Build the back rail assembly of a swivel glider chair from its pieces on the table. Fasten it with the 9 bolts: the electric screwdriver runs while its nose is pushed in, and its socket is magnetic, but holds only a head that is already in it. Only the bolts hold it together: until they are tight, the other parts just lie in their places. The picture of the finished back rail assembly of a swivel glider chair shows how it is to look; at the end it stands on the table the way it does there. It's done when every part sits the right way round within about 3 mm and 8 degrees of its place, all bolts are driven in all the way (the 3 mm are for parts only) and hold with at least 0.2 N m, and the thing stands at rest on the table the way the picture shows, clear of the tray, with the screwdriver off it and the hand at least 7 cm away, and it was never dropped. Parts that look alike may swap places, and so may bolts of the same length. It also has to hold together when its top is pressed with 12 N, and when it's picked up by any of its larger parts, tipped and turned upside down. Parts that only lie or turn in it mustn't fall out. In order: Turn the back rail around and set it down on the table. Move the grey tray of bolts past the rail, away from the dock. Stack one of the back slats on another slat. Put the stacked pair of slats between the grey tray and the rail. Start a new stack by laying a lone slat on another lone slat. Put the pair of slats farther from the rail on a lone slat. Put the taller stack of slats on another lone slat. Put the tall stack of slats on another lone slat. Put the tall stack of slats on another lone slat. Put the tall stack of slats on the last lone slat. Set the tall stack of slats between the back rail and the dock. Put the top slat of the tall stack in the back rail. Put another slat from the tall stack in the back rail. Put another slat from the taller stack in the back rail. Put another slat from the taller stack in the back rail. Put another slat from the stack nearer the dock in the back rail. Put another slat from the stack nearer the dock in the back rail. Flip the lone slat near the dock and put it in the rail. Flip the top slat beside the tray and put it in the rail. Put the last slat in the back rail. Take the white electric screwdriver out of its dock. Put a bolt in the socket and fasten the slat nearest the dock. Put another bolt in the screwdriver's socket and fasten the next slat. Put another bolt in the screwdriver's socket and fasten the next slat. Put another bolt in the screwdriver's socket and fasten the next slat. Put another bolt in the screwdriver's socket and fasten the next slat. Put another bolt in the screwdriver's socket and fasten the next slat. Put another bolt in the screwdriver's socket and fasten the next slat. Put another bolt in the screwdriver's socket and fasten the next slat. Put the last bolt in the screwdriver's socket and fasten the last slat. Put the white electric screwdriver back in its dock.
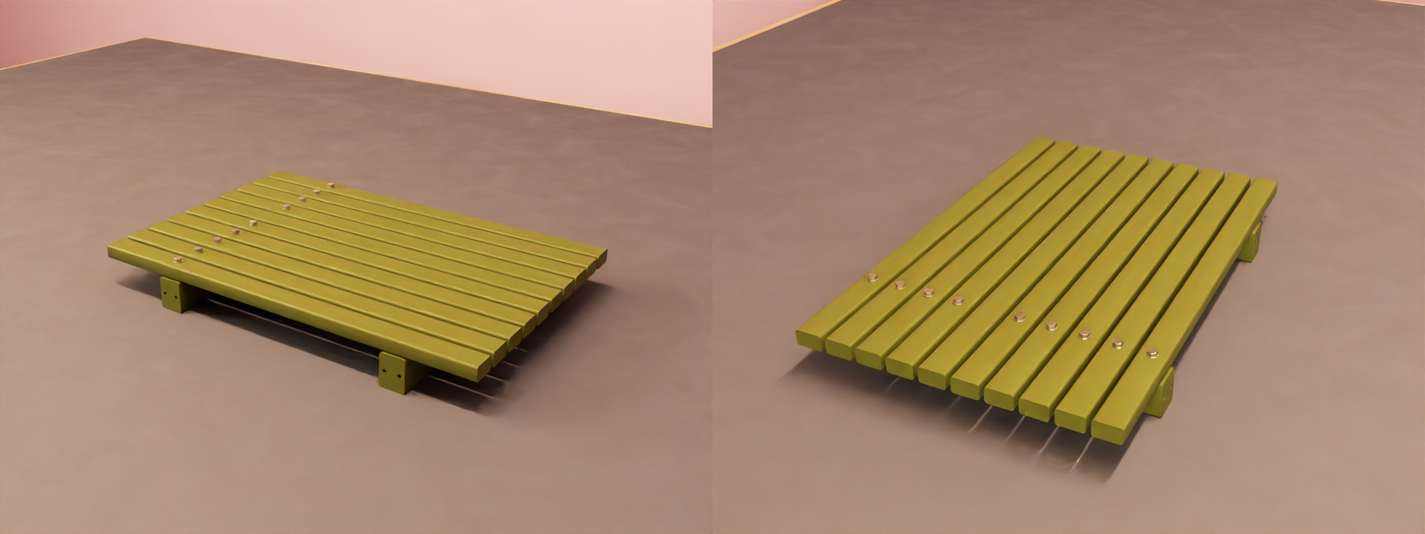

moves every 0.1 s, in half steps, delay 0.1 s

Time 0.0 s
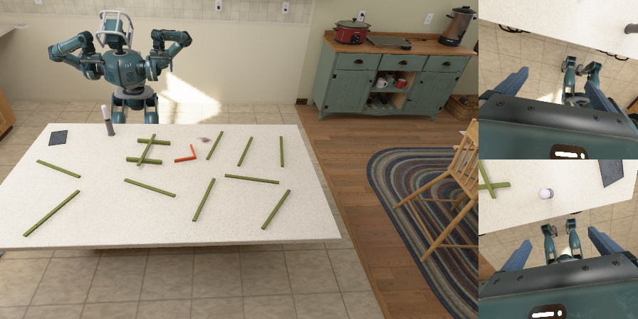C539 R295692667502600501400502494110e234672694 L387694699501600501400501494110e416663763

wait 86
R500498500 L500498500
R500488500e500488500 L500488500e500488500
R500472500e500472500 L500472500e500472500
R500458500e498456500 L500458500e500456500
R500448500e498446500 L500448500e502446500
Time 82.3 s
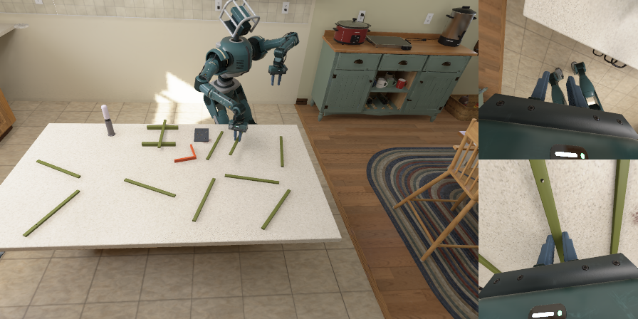C539 R508767624503600499404503529017e450697670 L573717719501600500402501478034e603662787

R412470540
R413468538502498500500
R415468539
R417468537
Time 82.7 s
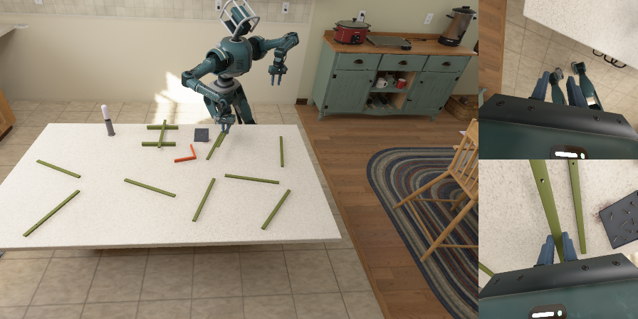C539 R489760632503600500404503527017e430695678 L573717719501600500402501478034e603662787

R415470537e430502557
R419472537500498500500
R432476531
R452482521e468506535
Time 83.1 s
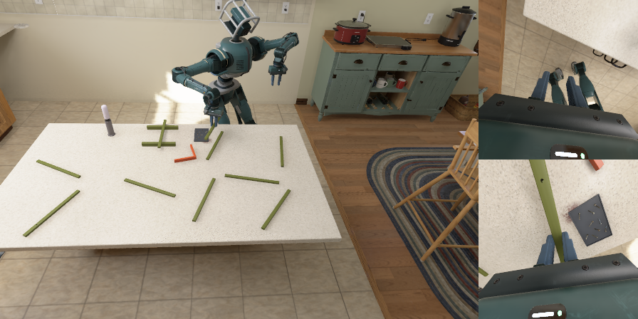C539 R470753641503600500404503527017e414695691 L573717719501600500402501478034e603663787

R474492510502498502500
R489498502
hold
R500500500
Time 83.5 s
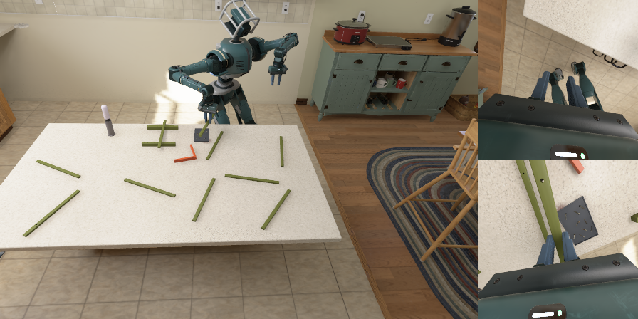C539 R463751643502600500403502525017e409696696 L573717719501600500402501478034e603663787

hold
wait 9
R500502500
R505512493
R513524484
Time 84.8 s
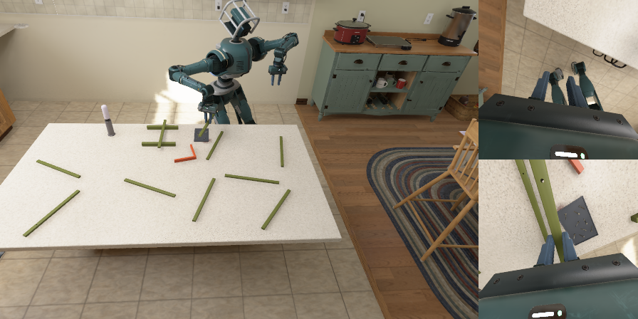C539 R463751643502600500403502526017e409696696 L573717719501600500402501478034e603663787

R523544471
R530560462
R535568457
R537572457
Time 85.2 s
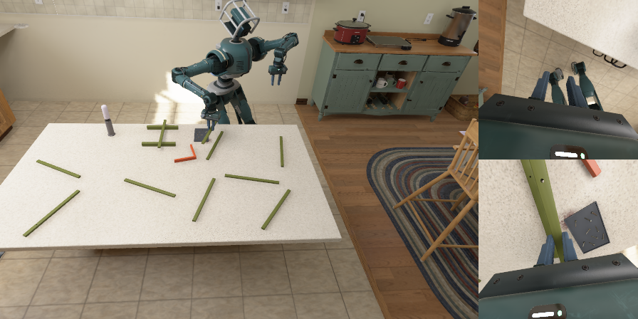C539 R469762637502600501403502526017e415696690 L573717719501600500402501478034e603663787

R528570464
R519562473
R509550485
R503538496
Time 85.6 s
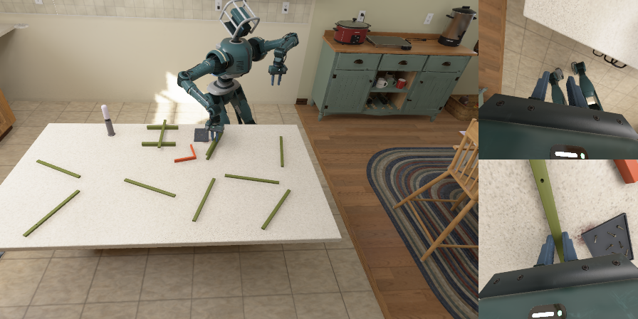C539 R475777629502600500403502526017e425698681 L573717719501600500402501478034e603663787

R500524500
R500510500
hold
R502504500500500500515
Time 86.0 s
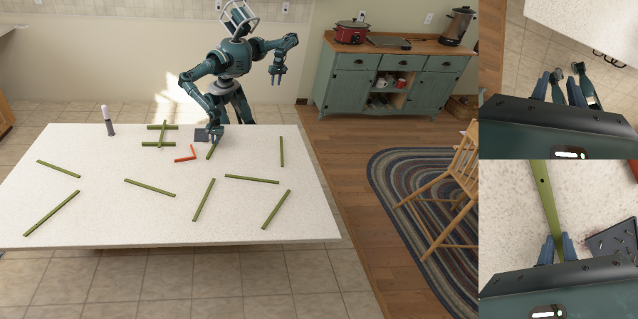C539 R475781629502600500403502526017e427699680 L573717719501600500402501478034e603663787

R502504500500500500509
hold
hold
hold
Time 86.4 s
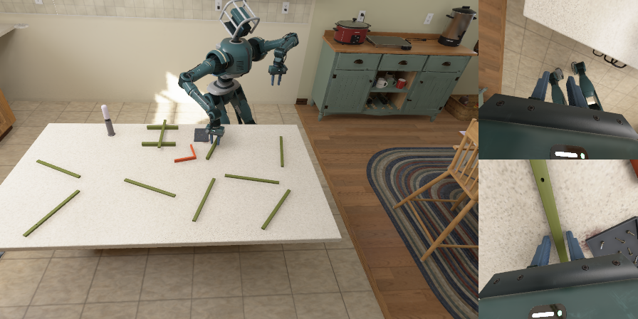C539 R475782629502600500403502526032e427699680 L573717719501600500402501478034e603663787

hold
hold
R500502500
R500504500
R500508500
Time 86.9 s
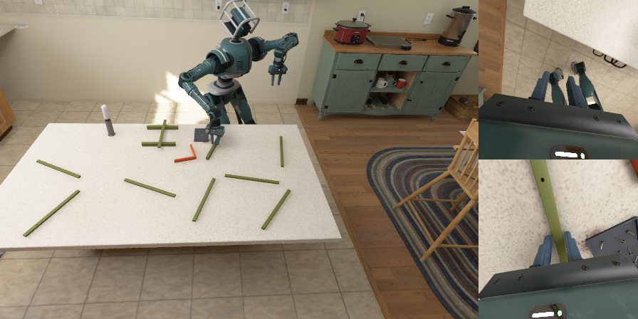C539 R475782629502600500403502526026e427699680 L573717719501600500402501478034e603663787

R500510502
R500508502
R500506500
R500504500
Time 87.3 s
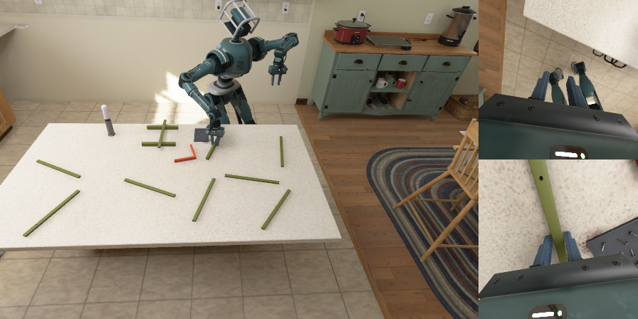C539 R475783630502600500403502526026e427700680 L573717719501600500402501478034e603663787

hold
R500500500500500500474
hold
hold
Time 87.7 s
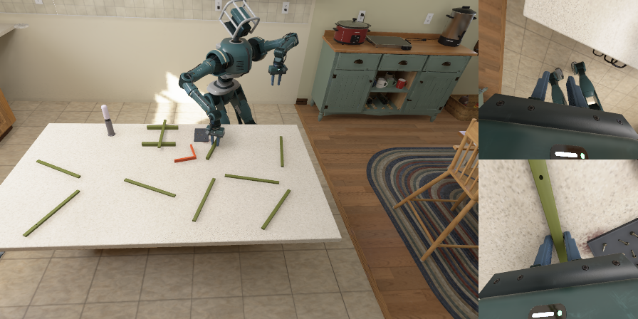C539 R475784630502600500403502526020e428700680 L573717719501600500402501478034e603663787

hold
hold
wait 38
R500494500
R500484500
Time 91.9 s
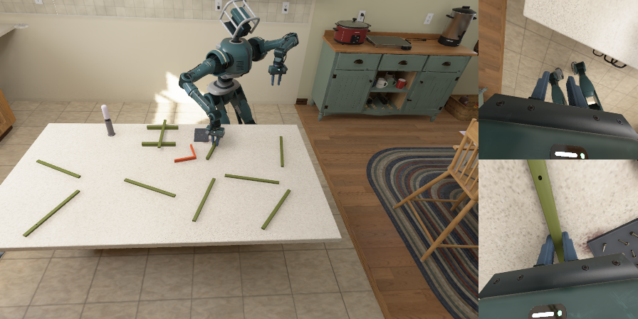C539 R475784630502600500403502526017e428700680 L573717719501600500402501478034e603663787

R500464500
R498446500
R496442499500494500500
R490448500500484500500
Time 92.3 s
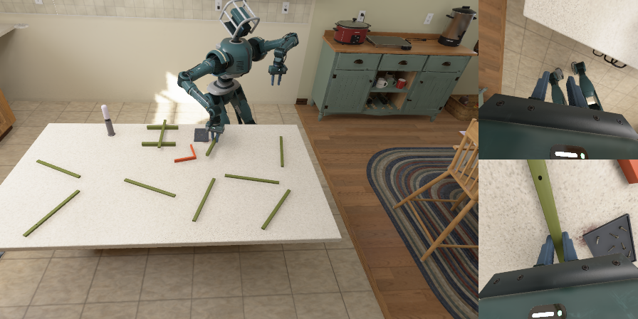C539 R475775629502600500403502525017e426698681 L573717719501600500402501478034e603663787

R485466506500468500500
R476484510500454500500
R474496512500448500500
R472498512500448500500
